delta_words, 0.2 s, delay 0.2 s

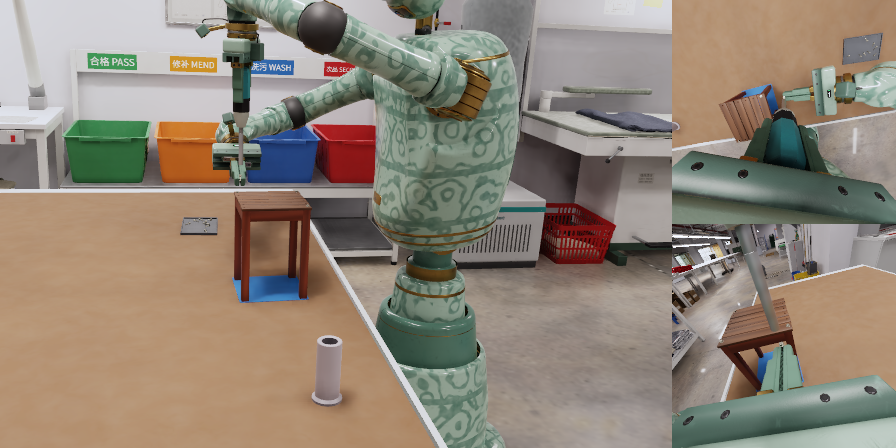R -197 377 1595, 20 34 -92, -98 0 -21, 2. L -194 190 1584, 1 100 0, 22 0 98, 34. Base. Camera 588, 1 28 96, 100 -5 0

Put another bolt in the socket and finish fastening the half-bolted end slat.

R right 0 close 2 L down 21 tipaway 0 close 34 B500500500
